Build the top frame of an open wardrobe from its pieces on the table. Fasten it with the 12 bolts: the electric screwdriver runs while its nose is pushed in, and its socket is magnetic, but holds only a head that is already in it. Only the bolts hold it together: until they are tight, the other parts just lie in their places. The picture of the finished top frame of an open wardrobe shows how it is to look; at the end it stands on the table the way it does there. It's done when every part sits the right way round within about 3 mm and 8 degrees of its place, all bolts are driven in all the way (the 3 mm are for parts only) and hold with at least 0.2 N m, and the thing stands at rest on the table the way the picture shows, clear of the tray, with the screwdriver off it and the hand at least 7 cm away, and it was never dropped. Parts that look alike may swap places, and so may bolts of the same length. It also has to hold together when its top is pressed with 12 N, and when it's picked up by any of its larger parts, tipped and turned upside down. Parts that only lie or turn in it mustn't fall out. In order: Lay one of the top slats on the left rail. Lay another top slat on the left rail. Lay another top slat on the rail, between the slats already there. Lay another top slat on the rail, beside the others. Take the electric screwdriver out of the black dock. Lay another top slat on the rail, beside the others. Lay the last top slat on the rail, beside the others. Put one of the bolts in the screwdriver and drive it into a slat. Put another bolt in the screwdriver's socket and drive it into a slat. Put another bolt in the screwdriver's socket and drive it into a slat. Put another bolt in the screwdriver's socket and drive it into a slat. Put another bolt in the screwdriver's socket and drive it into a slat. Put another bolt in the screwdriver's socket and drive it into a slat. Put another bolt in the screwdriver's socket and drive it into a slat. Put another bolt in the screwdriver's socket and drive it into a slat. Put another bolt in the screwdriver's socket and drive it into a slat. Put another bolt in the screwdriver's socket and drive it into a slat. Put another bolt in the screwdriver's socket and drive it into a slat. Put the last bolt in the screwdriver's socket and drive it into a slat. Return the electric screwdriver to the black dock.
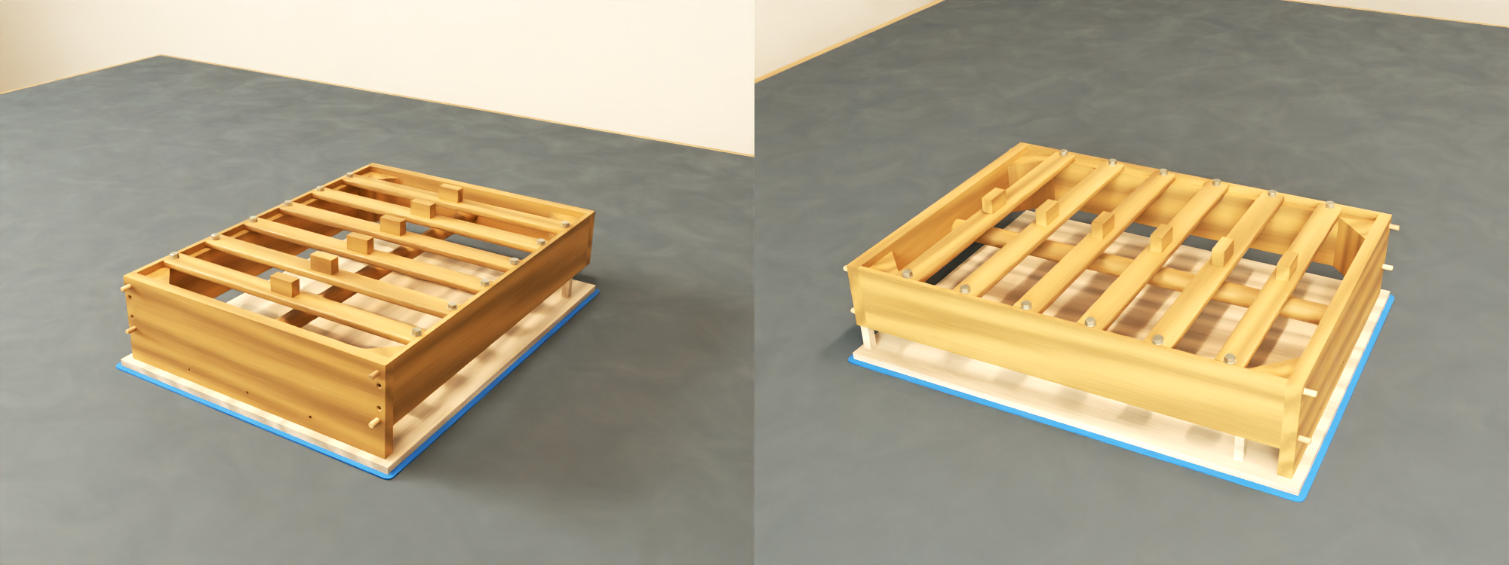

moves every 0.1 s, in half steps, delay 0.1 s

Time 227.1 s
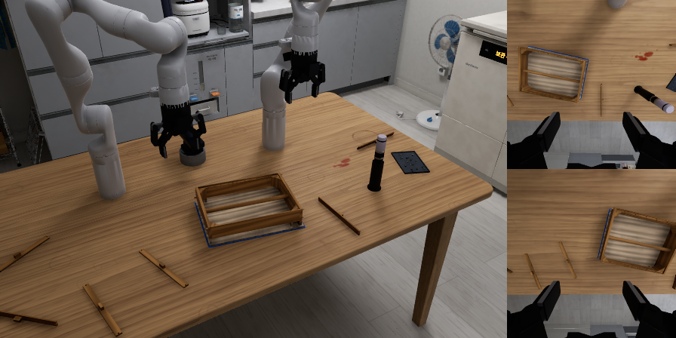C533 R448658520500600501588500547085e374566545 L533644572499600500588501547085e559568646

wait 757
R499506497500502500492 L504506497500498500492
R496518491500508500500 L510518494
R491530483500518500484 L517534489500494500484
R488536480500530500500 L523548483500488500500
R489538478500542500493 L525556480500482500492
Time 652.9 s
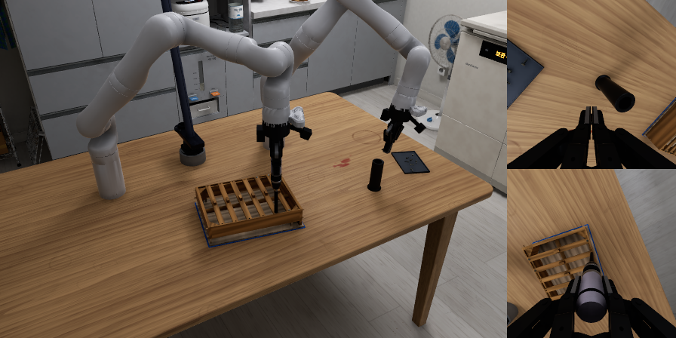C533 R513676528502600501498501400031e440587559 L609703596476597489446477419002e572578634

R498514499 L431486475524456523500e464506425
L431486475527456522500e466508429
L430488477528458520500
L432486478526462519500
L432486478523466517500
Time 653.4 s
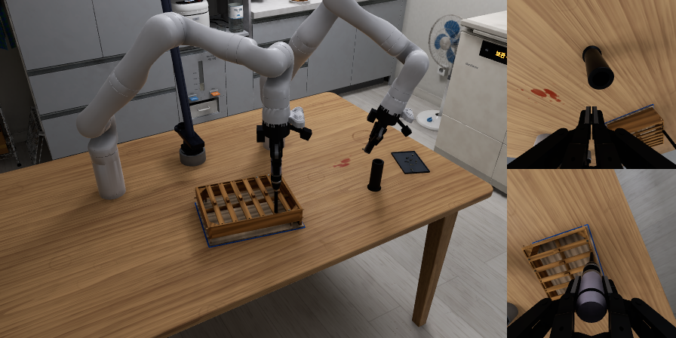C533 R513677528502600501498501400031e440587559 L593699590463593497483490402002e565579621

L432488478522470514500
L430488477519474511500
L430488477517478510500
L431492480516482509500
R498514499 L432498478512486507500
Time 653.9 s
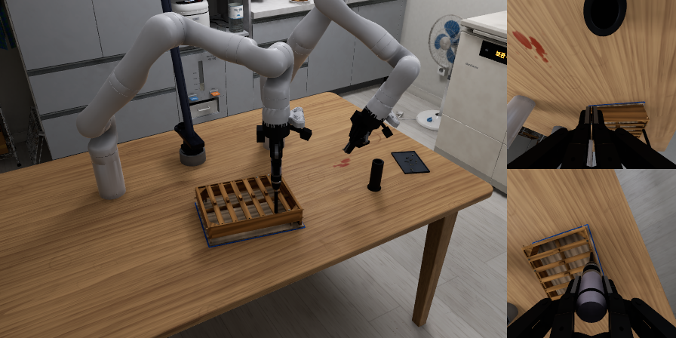C533 R513677528502600501498501400031e440587559 L573695584452588504509509401002e557578614

L439506482509490505500
L454510488507492504500
L469514494
L480512496
L487510499500498500500
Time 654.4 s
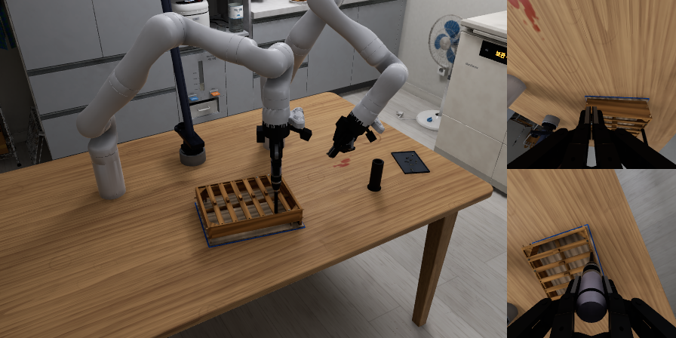C533 R513677528502600501498501400031e440587559 L561698581449586505515515402002e553578611

L493508501
L497504501
hold
R498514499
hold
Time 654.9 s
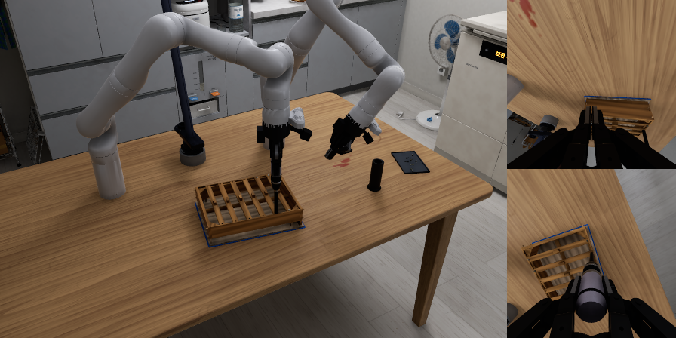C533 R513677528502600501498501400031e440587559 L560699581450586505516515402002e552578611

hold
hold
R498512499
hold
hold
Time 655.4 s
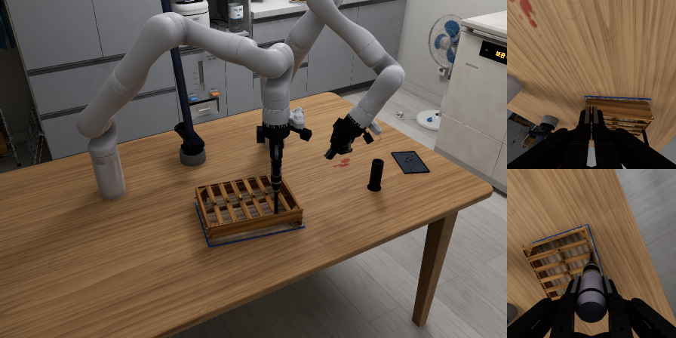C533 R513677528502600501498501400031e440587559 L560699581450586505516515402002e552578611

hold
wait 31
R498508499
R498492499
R502474505
R509454517500500500500
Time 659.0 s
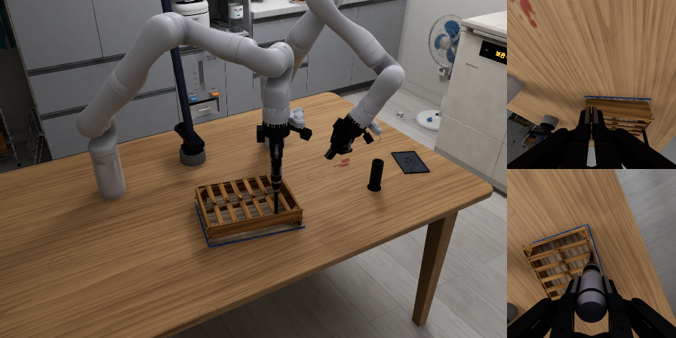C533 R513676528502600501497501400031e440587559 L560699581450586505516515402002e552578611

R519428536502500497500
R526432551505500487500
R523448561509500480500
R516456562511500472500
R513462560514500467500
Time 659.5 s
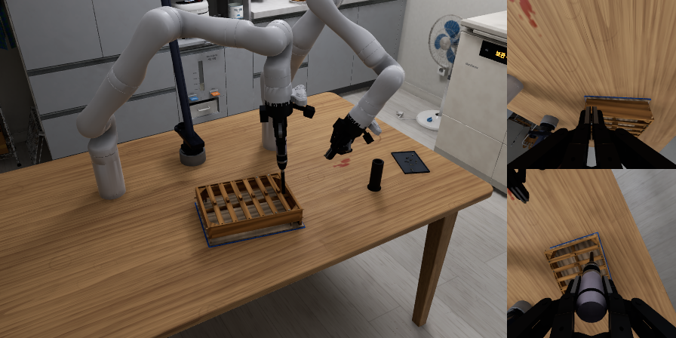C533 R518662540512599505498505400031e433580563 L560699581450586505516515402002e552578611

R511474559515500465500
R510480560515500465500
R512480564515500465500
R520482564514500467500
R527484563510500474500
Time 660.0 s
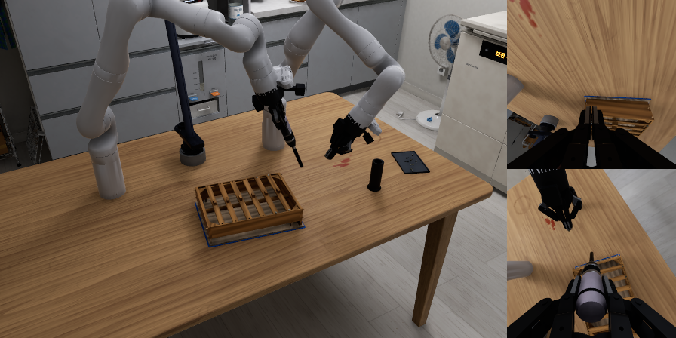C533 R521657556541589517501519402031e414569566 L560699581449586505516515402002e552578611

R532488561508500482500
R532492550504500489500
R524500534503500495500
R517506519
R510506506
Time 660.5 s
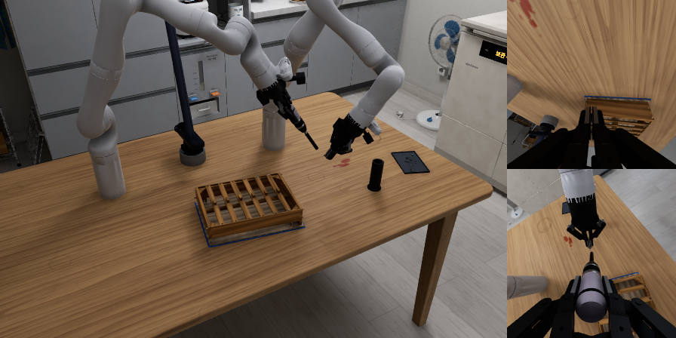C533 R528656569552583522503523403031e414568568 L560699581450586505516515402002e552578611

hold
R502498501
hold
hold
hold
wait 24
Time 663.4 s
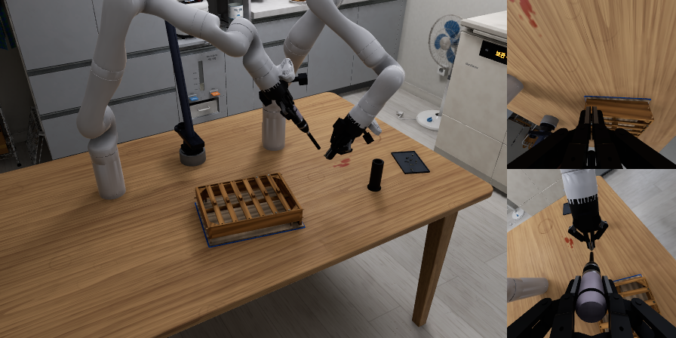C533 R529656569552583522504523403031e414569568 L560699581450586505516515402002e552578611

hold
R502502501
R506510501
R511518504
R517524507
R518524508
R513520505
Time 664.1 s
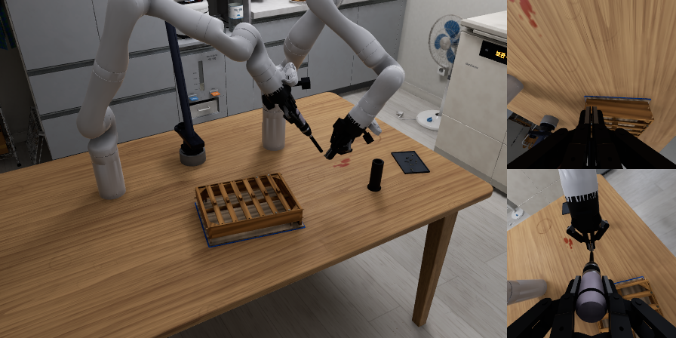C533 R533662570552583522504524403031e418571567 L560699581450586505516515402002e552578611

R508510502
R505506503
R503506502
R503504502
R503504502501502498500
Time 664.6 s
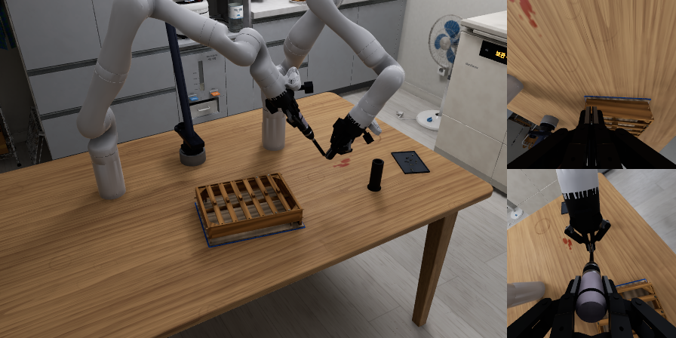C533 R534664571552583522504523403031e420572567 L560699581450586505516515402002e552578611

R502502501504508500500
R500502500510514503500
R500500500515524506500
R501500503518530508500
R501502503518532508500
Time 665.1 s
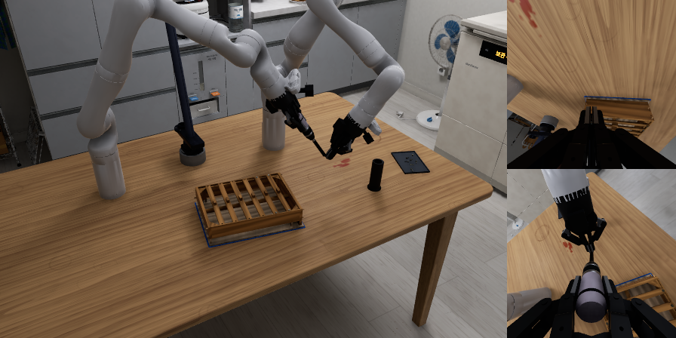C533 R534664571552583522487533407031e421572569 L560699581450586505516515402002e552578611

R500502500519532506500
R500502500521532507500
R500500500520532509500
R502498501518532508500e506500522
R499498502518532508500
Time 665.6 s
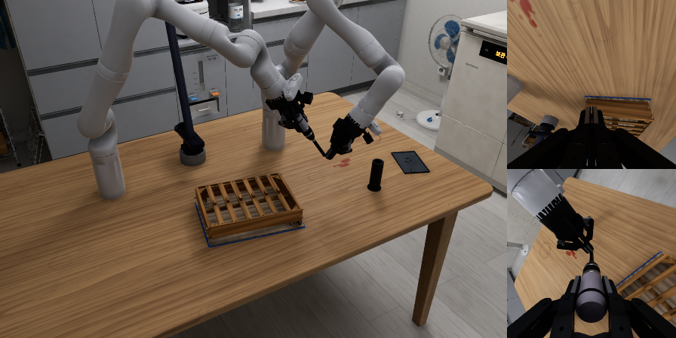C533 R535665571552583522460546420031e421572570 L560699581450586505516515402002e552578611

R499498502520534509500
R500498500520532509500
R500500500520532509500
R500500500518532508500
R502500501518532508500
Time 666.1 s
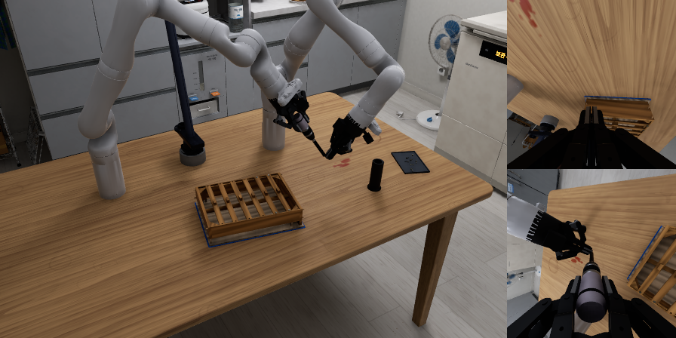C533 R535665572552583520434555448031e422572575 L560699581450586505516515402002e552578611

R500500500520532509500
R500500500520532509500
R500502500517528507500
R502500501510516503500
hold
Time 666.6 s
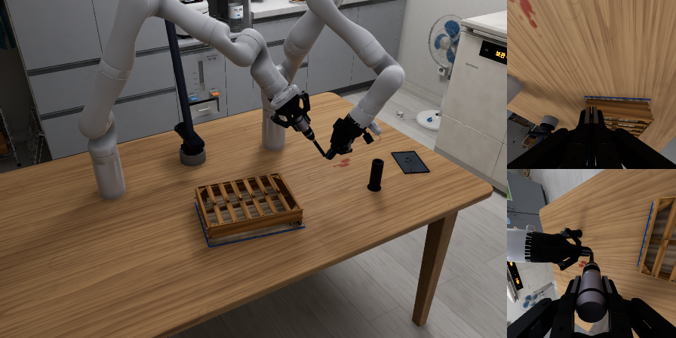C533 R535665572552583520421556475031e423572577 L560699581450586505516515402002e552578611

hold
R500500500500500500500
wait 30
L500500500500500500514
L500500500500500500508
hold
